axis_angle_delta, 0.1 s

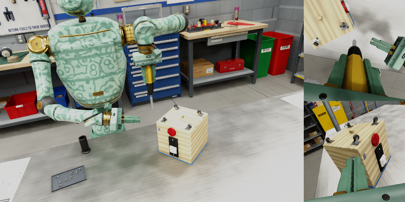R 467 160 199, 16 97 -19, 97 -19 -13, 2. L 467 234 383, -2 0 -100, 0 -100 0, 28. Base. Camera 1318 51 730, -87 19 -46, 26 96 -9

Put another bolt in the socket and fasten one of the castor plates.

right position: -0.5 3.9 1.7; rotation: 0.43 -0.89 0.11 8.8; gripper: 0.0
left position: 0.0 -0.1 0.1; rotation: -0.99 0.07 -0.12 0.2; gripper: 0.0
base: 0.0 0.0 0.0
